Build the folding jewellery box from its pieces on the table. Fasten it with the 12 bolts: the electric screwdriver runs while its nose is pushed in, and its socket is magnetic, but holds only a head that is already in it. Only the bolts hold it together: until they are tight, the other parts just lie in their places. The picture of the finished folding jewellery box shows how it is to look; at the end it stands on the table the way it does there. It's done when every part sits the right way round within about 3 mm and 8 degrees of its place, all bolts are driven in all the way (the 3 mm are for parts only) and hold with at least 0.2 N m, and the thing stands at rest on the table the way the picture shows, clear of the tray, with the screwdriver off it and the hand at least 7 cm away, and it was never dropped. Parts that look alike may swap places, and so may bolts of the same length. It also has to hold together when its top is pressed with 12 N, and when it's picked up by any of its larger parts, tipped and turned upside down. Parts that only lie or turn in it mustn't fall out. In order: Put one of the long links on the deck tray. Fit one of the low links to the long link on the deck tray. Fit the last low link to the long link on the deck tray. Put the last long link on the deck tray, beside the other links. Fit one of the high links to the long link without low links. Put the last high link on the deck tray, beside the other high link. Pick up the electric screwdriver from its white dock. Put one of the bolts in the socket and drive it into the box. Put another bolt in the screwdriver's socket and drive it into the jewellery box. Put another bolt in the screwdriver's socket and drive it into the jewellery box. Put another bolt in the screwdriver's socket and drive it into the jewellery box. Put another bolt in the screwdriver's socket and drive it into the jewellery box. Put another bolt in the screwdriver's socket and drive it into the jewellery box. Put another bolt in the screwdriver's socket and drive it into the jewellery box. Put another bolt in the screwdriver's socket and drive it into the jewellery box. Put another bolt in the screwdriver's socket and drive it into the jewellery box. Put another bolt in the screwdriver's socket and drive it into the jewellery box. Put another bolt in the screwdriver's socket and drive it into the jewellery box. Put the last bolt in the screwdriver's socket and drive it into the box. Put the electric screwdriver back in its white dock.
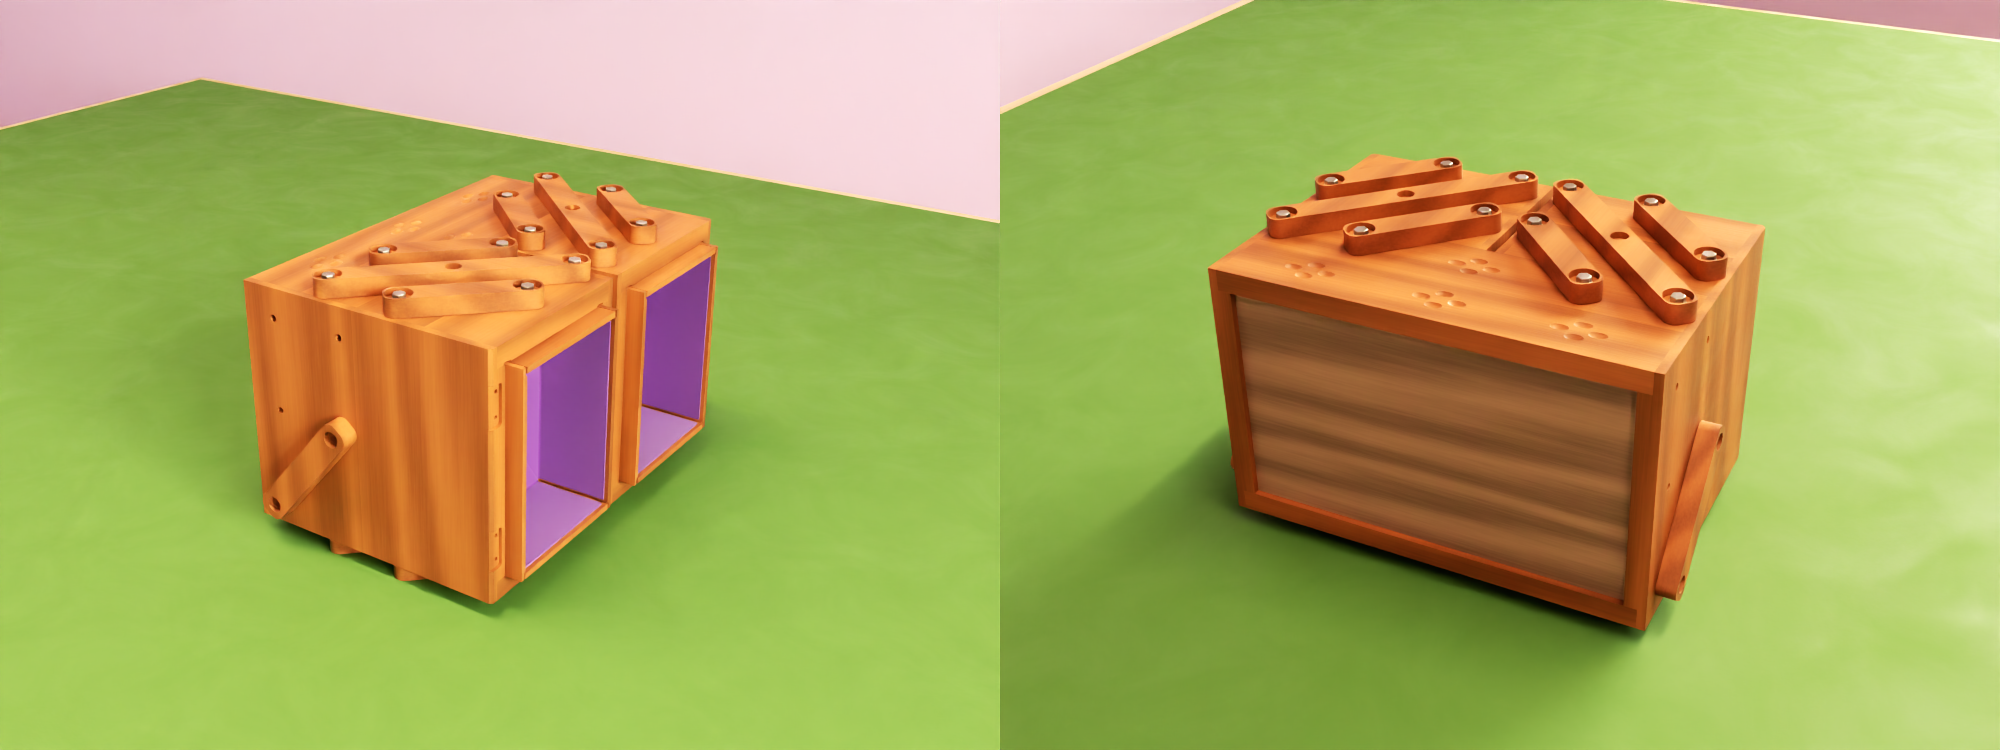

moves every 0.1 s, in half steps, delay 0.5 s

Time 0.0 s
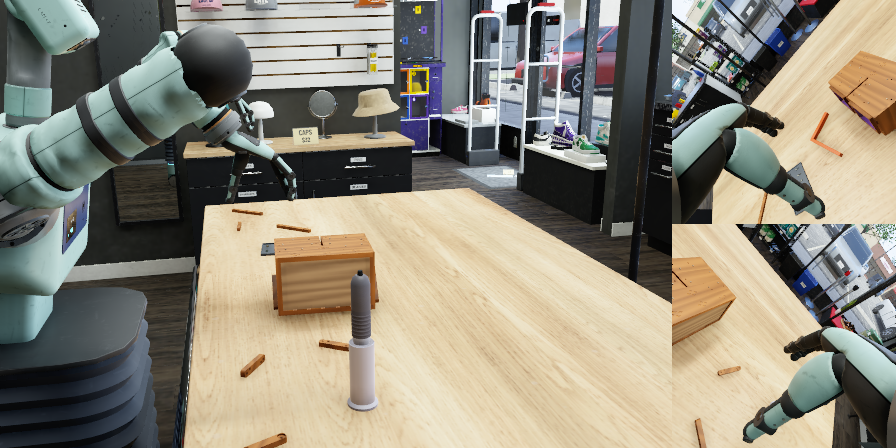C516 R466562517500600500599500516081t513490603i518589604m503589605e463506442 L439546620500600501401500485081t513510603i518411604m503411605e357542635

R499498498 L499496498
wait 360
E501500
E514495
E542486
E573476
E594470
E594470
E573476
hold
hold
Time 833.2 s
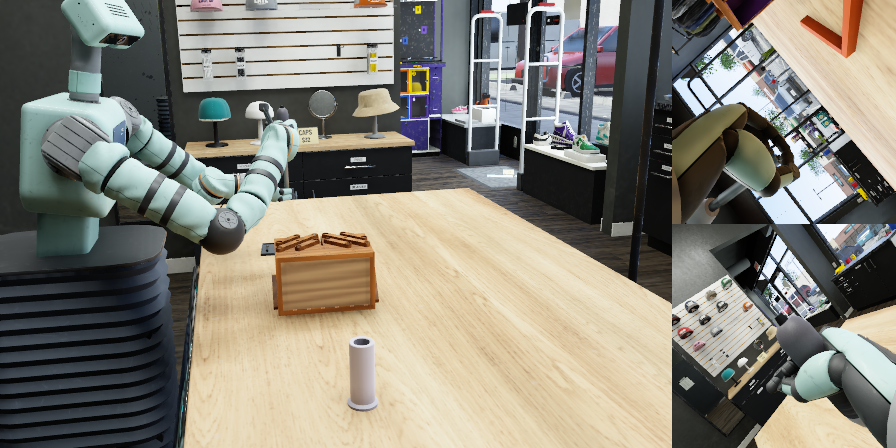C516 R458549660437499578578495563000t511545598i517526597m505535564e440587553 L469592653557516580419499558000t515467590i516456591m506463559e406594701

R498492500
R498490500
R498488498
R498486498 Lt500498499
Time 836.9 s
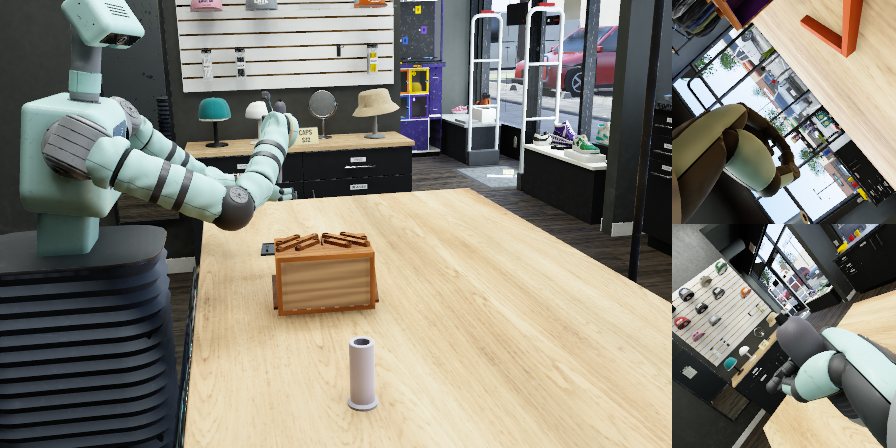C516 R455547676432501574574505567000t511545598i517526597m505535564e445578565 L469592653557516580419499558000t515466590i516456592m506463559e406594701

hold
hold
hold
hold
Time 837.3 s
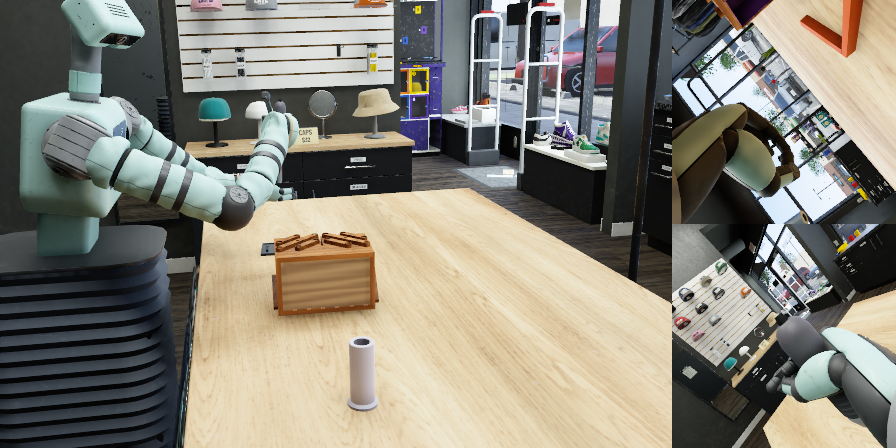C516 R455547676432501574574505567000t511545598i517526597m505535564e445578565 L469592653557516580419499558000t515466590i516456592m506463559e406594701

hold
Rt509512494
hold
hold
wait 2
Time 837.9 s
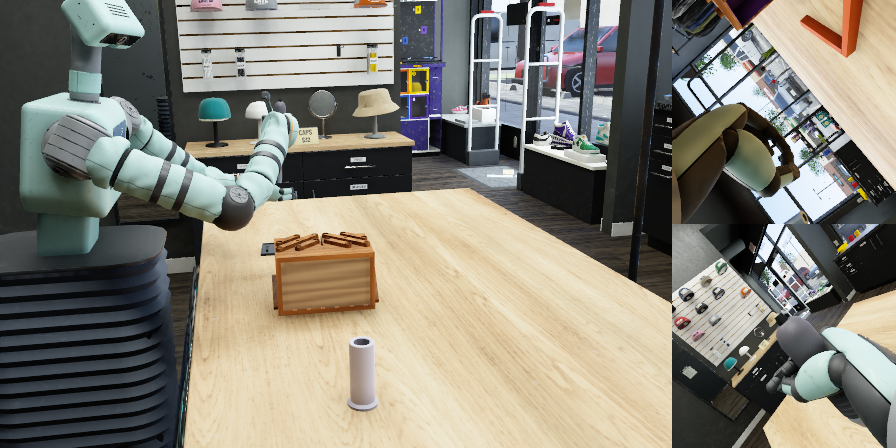C516 R455547676432501574574505567000t511545598i517526597m505535564e445578565 L469592653557516580419499558000t515466590i516456592m506463559e406594701

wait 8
Lt500499500
hold
hold
Lt500498499
hold
hold
hold
hold
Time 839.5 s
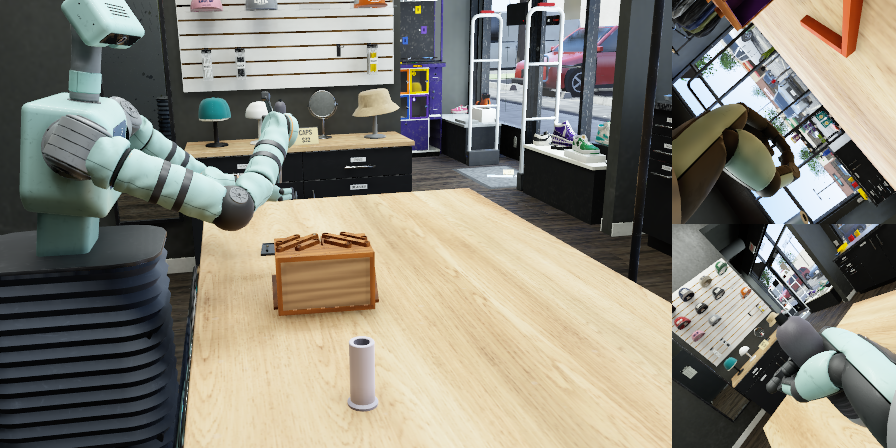C516 R455547676432501574574505567000t511545598i517526597m505535564e445578565 L469592653557516580419499558000t515467591i516456592m506463559e406594701

hold
hold
hold
hold
hold
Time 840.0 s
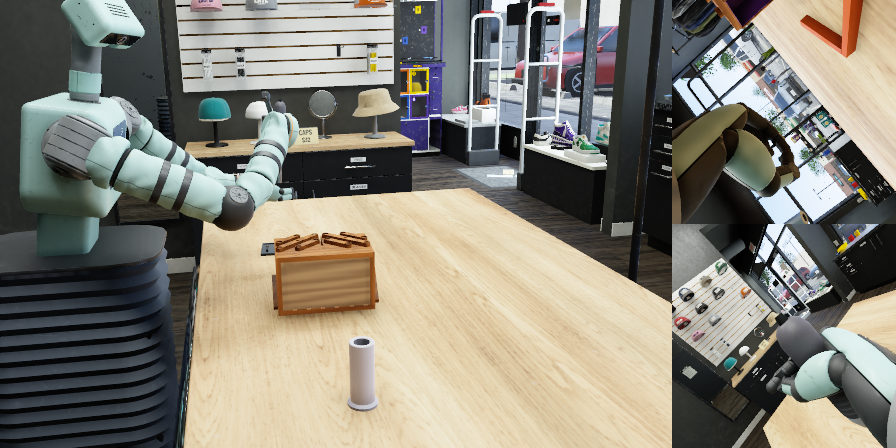C516 R455547676432501574574505567000t510545599i517526597m505535564e445578565 L469592653557516580419499558000t515467590i516456592m506463559e406594701

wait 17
Rt508513494
hold
hold
hold
hold
hold
hold
Rt509513493
R497492492499500496500
R495484482501500494500
R499484466503500491500
R507488452503498491500
R513496452503498495500
R516506459502498498500
R512512470
R506512483
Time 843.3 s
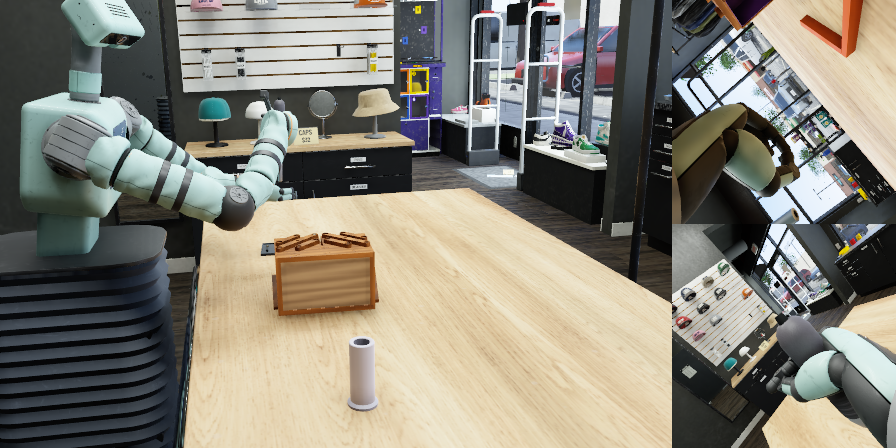C516 R455545672433503574574502567000t511545598i517526597m505535564e445578562 L469592654557516580419499558000t515467590i516456592m506463559e406594701

R501506492
R497500496
hold
hold
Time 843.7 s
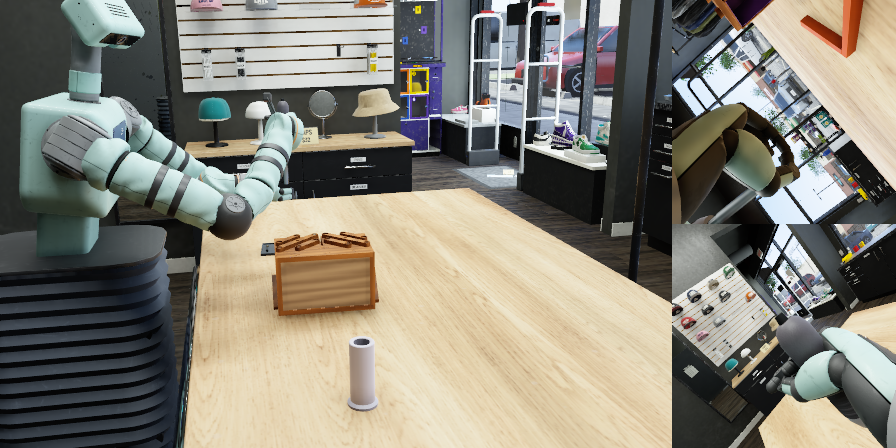C516 R458546664432503573573499568000t511545598i517526597m505535564e445580557 L469592653557516580419498558000t515467590i516456592m506463559e406594701

hold
hold
hold
hold
hold
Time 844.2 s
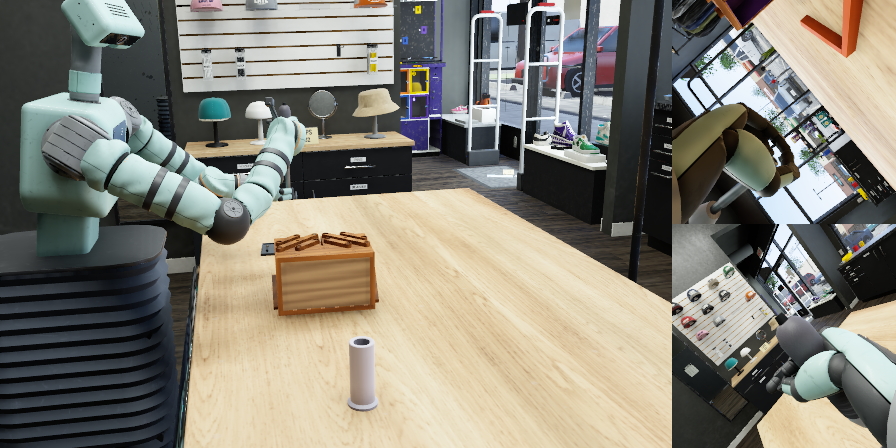C516 R459548662432503573573499568000t511545598i517526597m505535564e444582555 L469592653557516580419499558000t515467590i516456592m506463559e406594701

hold
hold
hold
hold
hold
hold
hold
hold
hold
hold
hold
hold
hold
hold
hold
hold
hold
hold
hold
hold
hold
hold
Rt508512494
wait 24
R496498503
R495498505
hold
R496496501
R498498500
hold
R498500498
hold
R496498499
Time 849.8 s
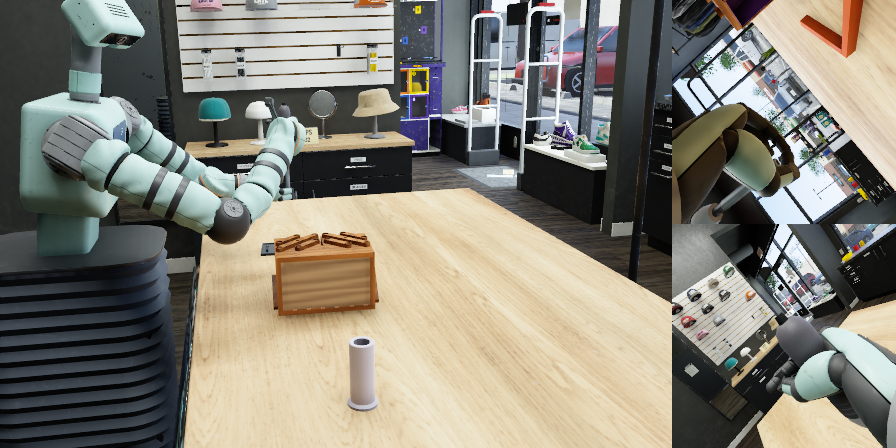C516 R458548663432503573573499568000t511545598i517526597m505535564e444582555 L469592653557516580419499558000t515467590i516456592m506463559e406594701

R496498499
R496498499
R494498499
R493498497
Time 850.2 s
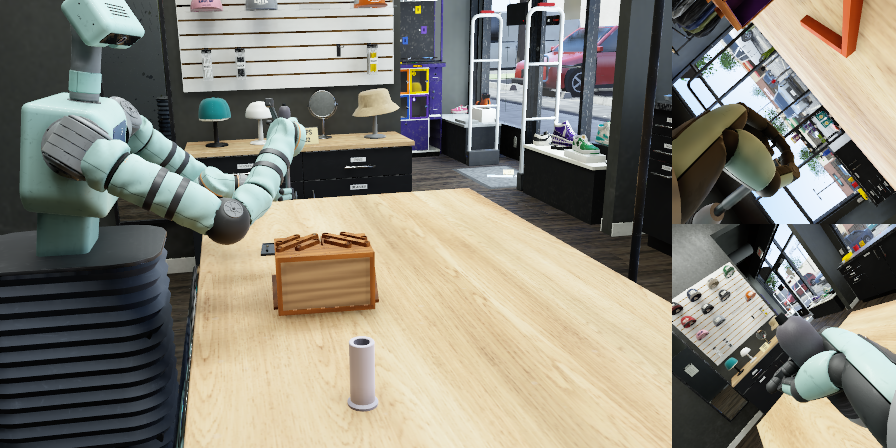C516 R459549663432503573573499568000t511545598i517526597m505535564e444582555 L469592653557516580419499558000t515467590i516456592m506463559e406594701

hold
R495498497
R497496494
R499496496
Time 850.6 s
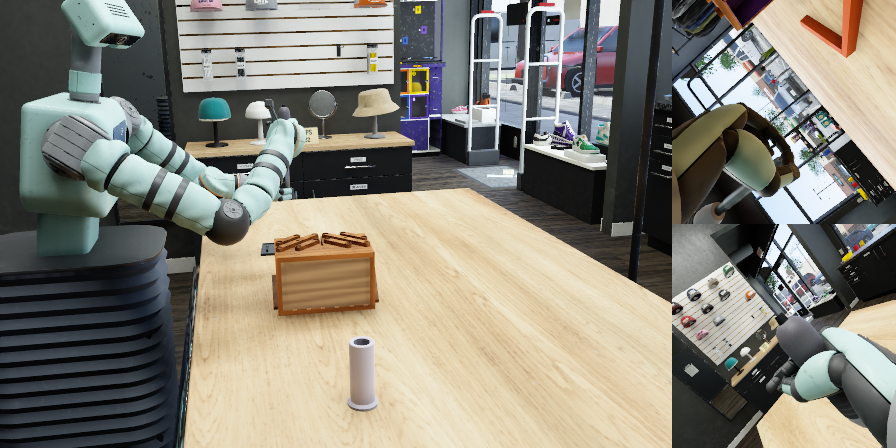C516 R458549663432503573573499568000t511545598i517526597m505535564e444582555 L469592653557516580419499558000t515467590i516456592m506463559e406594701

R502496498
R500496500500496500500
R498496500500492500500
R493496497502492498500
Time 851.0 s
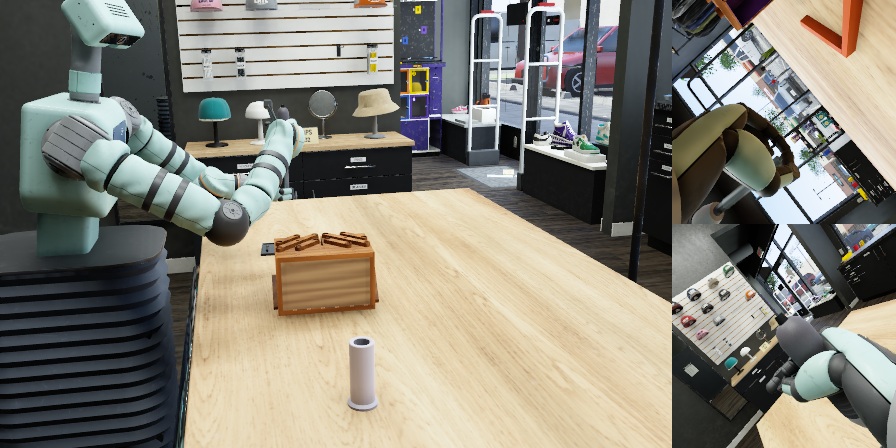C516 R458550663432503573573499568000t511545598i517526597m505535564e443583555 L469592653557516580419499558000t515467590i516456592m506463559e406594701

R491496491505492495500
R490496487507502495500
R490496487509512495500
R490496485511516494500
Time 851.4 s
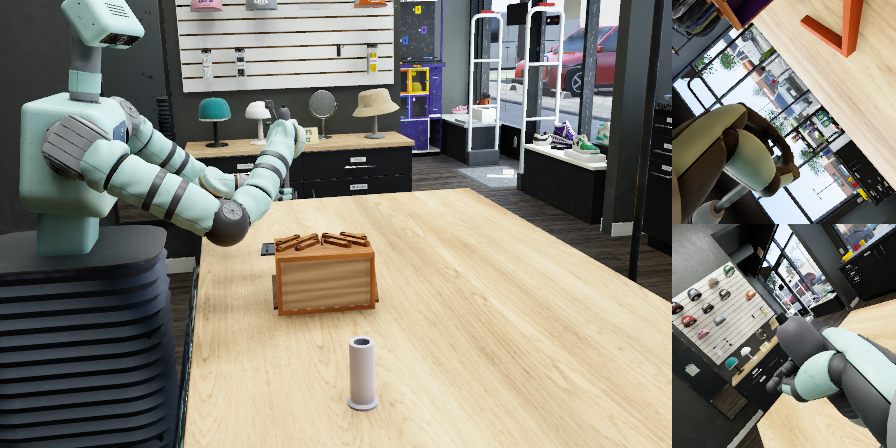C516 R458550662430503572572499570000t511545598i517526597m505535564e443583556 L469592653557516580419499558000t515467590i516456592m506463559e406594701

R492496485511516494500
R494498489509508495500
R495498491505496495500
R495500491503492495500
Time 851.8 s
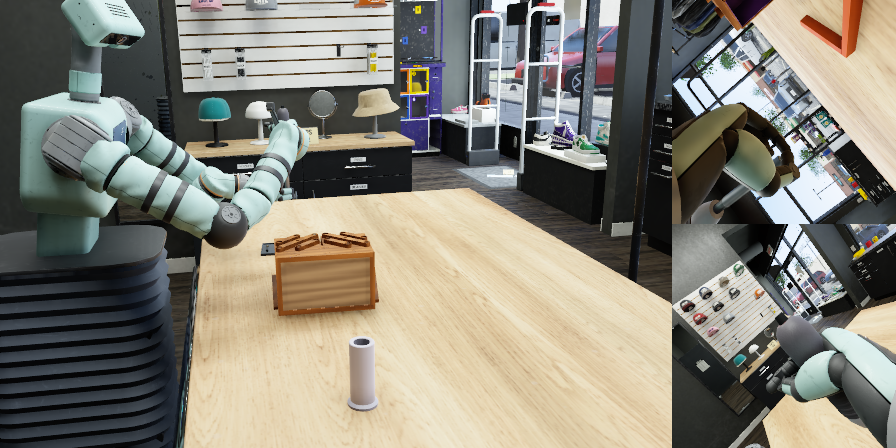C516 R457549661430501571571495570000t511545598i517526597m505535564e441586554 L469592653557516580419499558000t515467590i516456592m506463559e406594701

R493500493504492497500
R493498495502494498500
hold
R498494498
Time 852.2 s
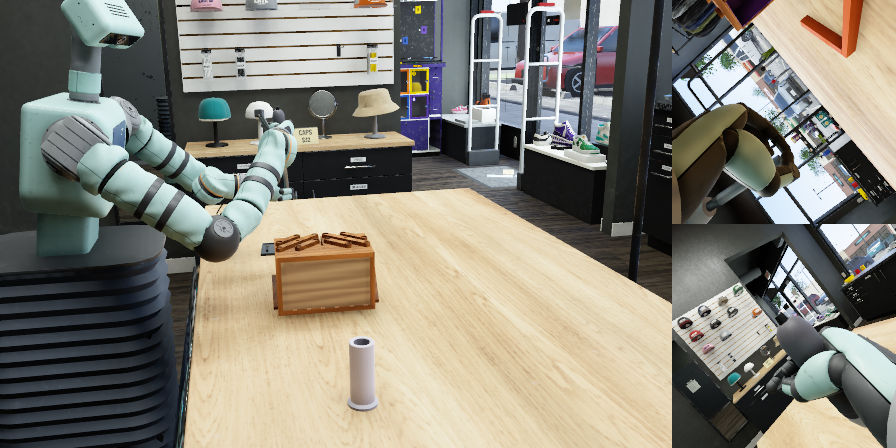C516 R456549658436498577576486564000t511545598i517526597m505535564e438591552 L469592653557516580419498558000t515467591i516456592m506463559e406594701

R496492499
R496490501
R498488500
R498484500
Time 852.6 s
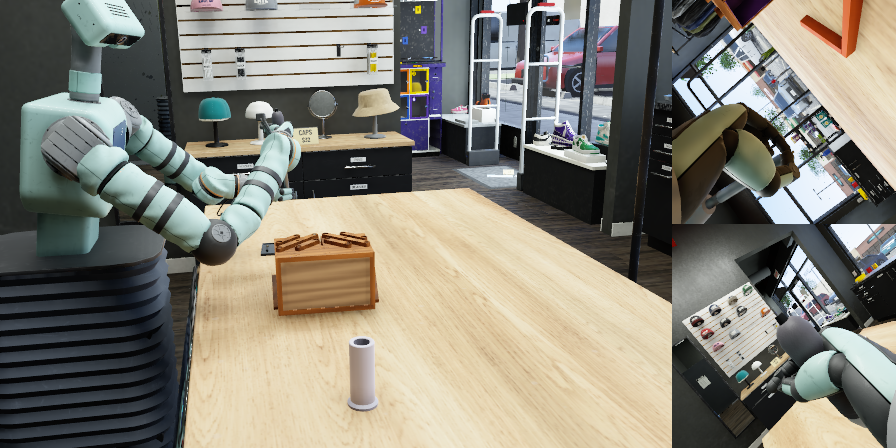C516 R455550657432497573573484567000t511545598i517526597m505535564e437592553 L469592653557516580419499558000t515467591i516456592m506463559e406594701

R498482498
R498482498
R498484500
R498488500 Li500501499
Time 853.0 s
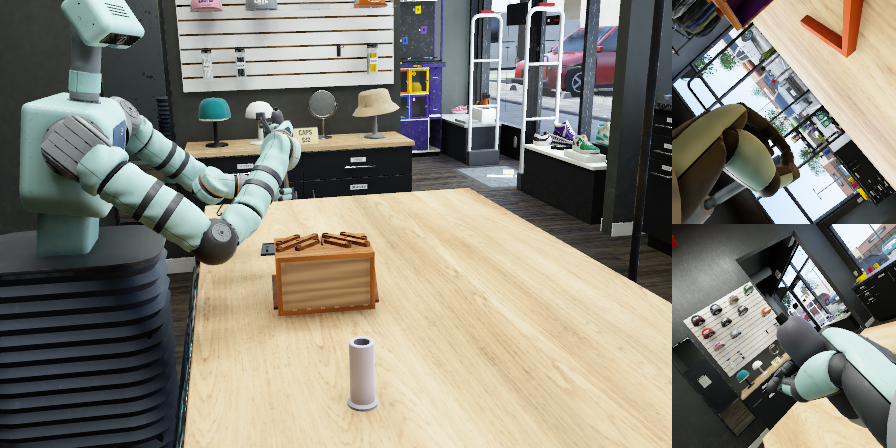C516 R455549657432497573573484567000t511545598i517526597m505535564e437591553 L469592653557516580419499558000t514467591i516456592m506463559e406594701

hold
hold
hold
hold
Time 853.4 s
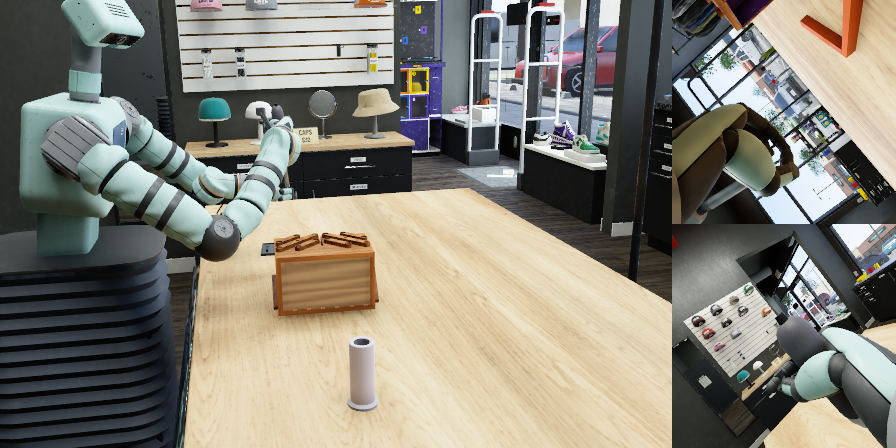C516 R455546657432497573573484567000t511545598i517526597m505535564e439589553 L469592653557516580419499558000t515466590i516457592m506464559e406594701

R496496499
hold
hold
hold
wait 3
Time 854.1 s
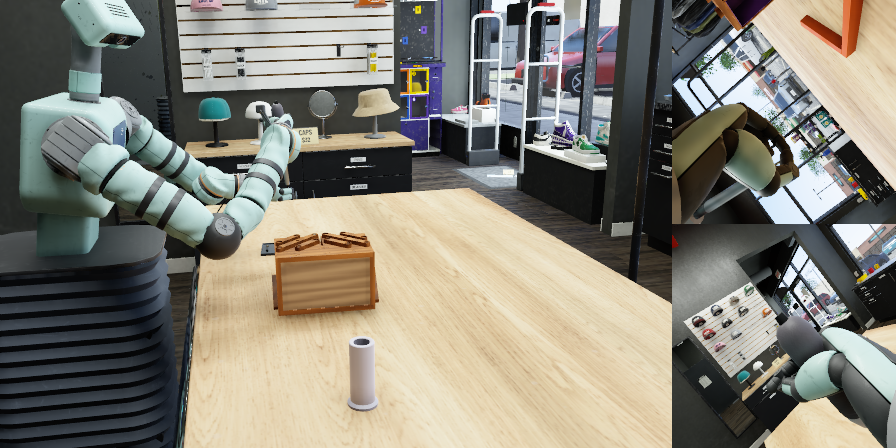C516 R455545657432497573573484567000t511545598i517526597m505535564e439589553 L469592653557516580419499558000t515466590i516457591m506464559e406594701

hold
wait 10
Rt509513494
hold
hold
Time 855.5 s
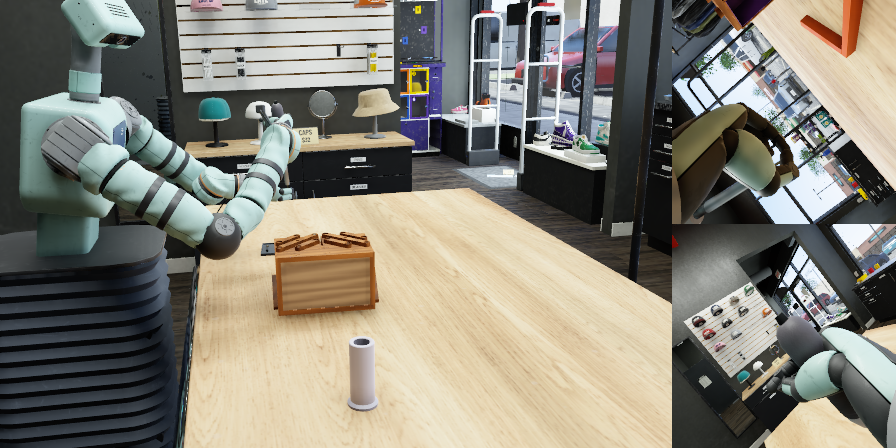C516 R455545657432497573573484567000t511545598i517526597m505535564e439589553 L469592653557516580419499558000t515466590i516457591m506464559e406594701

Rt509513493
hold
hold
hold
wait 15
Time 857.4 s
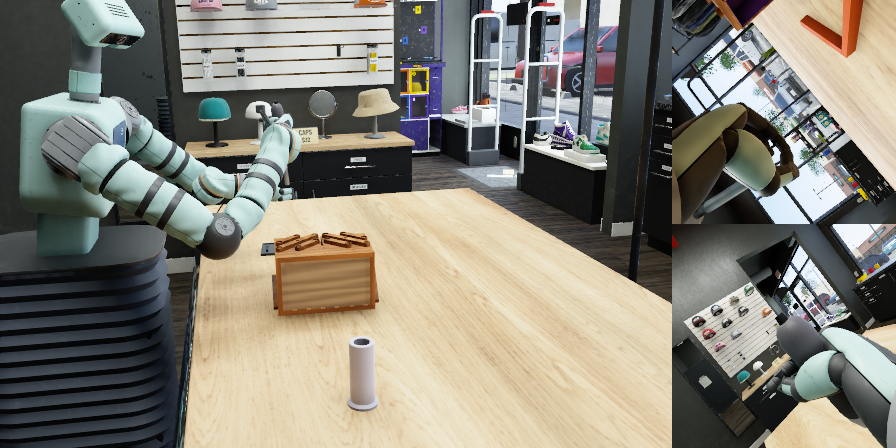C516 R455545657432497573573484567000t511545598i517526597m505535564e439589553 L469592653557516580419499558000t515466590i516457591m506464559e406594701

hold
hold
hold
hold
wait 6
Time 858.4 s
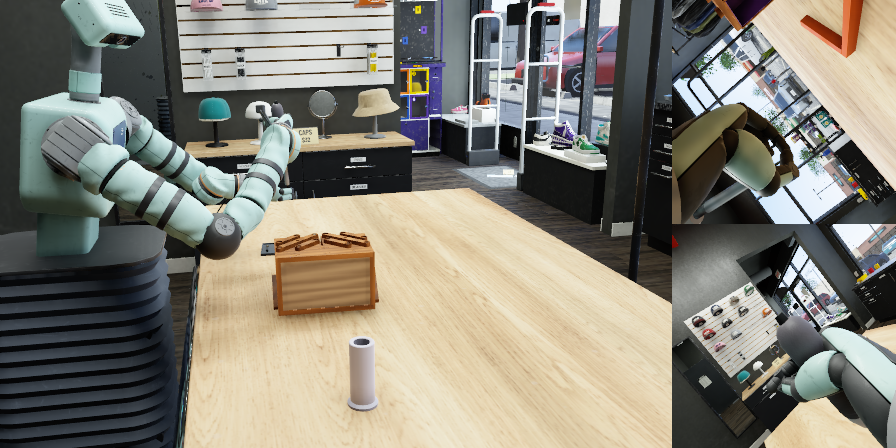C516 R455545657432497573573484567000t511545598i517526597m505535564e439589553 L469592653557516580419499558000t515466590i516457591m506464559e406594701

hold
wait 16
Rt508512494
hold
hold
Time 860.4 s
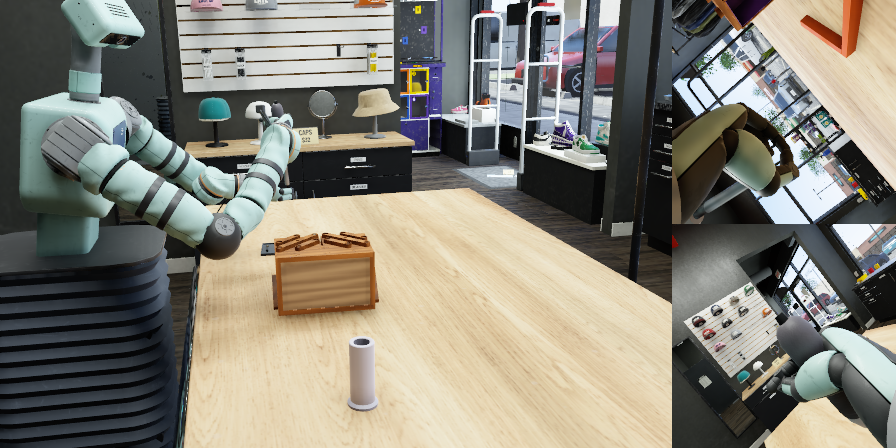C516 R455545657432497573573484567000t511545598i517526597m505535564e439589553 L469592653557516580419499558000t515466590i516457591m506464559e406594701

hold
hold
hold
hold
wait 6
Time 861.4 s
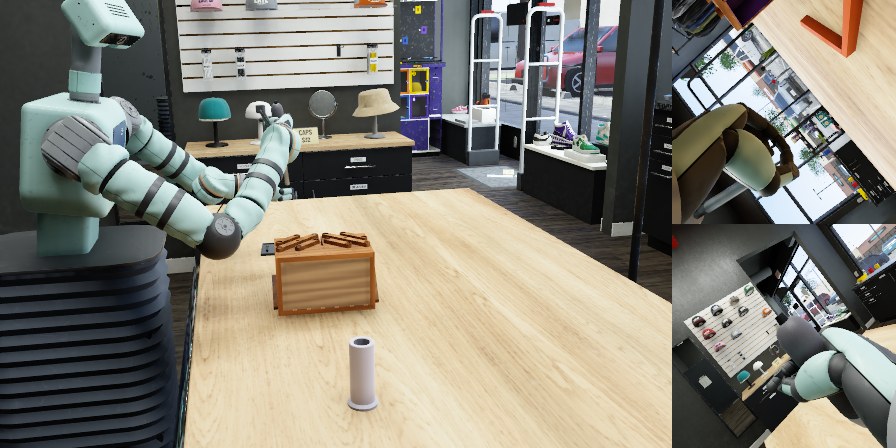C516 R455545657432497573573484567000t511545598i517526597m505535564e439589553 L469592653557516580419499558000t515466590i516457591m506464559e406594701

R498490498 Lt501495498i501505498
R495476497 Lt502489493i502510493m500500499
R500470486498504500500 Lt503483488i504516488m500500498
R513478466498510502500 Lt503482487i504517486m500500497
R526490446496518503500
R536500432497524505500 Lt503481487m500500497
R541510425497528507500 L498498500496500499500i504516487
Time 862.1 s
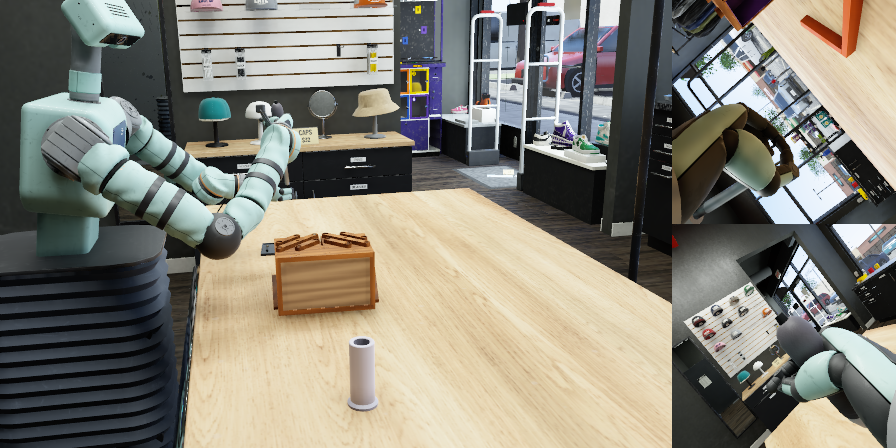C516 R455544657432497573573484567000t511545598i517526597m505535564e440588553 L469592653557516580419499558000t515465590i516457591m506464559e406594701

R543514425497530505500 L499500506490500498500
R543514425495530505500e474508437 L498500512483498494500t503485490i503514490m500499498
R544514427495530505500 L495504519475496494500t504483488i504516487
R544514427495530505500 L494508525469494495500t503484489i503514489m500500499
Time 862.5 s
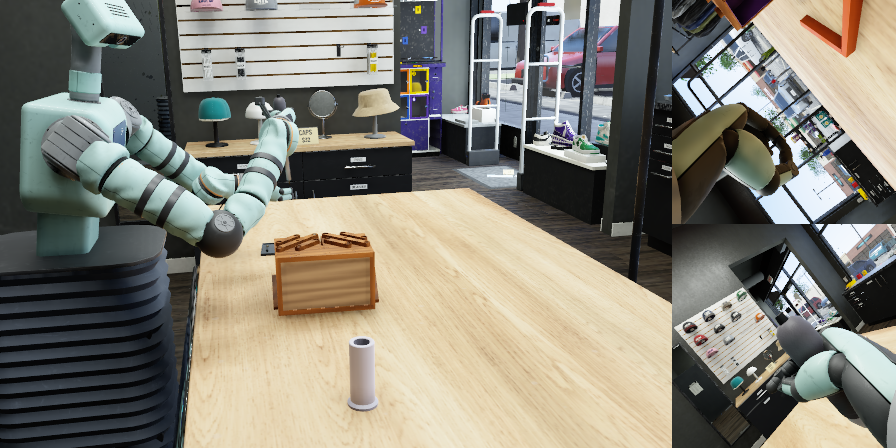C516 R459541650438497578578486561000t511545598i517526597m505535564e441586545 L469592653557516580419499558000t515464590i516458591m506463556e406594701

R544514427495528505500 L494508527465494495500t502491494i502508494m500501504e475504524
R542514429494528503500 L494510525465494495500t501501499i500498499m499500506
R544514431494530503500 L496514525465494495500t500505501i499494501m499500506
R543514435497528505500 L497516523465496497500t500505501m500500504
